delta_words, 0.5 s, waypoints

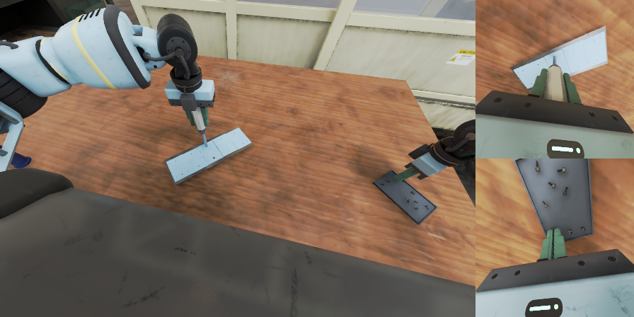R 523 461 217, 0 100 0, -90 0 -43, 2. L -116 350 351, 0 100 -1, 100 0 -6, 30. Base. Camera 1247, 0 85 53, 100 0 0

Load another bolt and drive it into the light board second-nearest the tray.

R left 11 up 25 away 3 ccw 12 tipleft 3 close 2 L right 7 up 1 near 18 tipaway 8 tipleft 3 close 15 B500500500
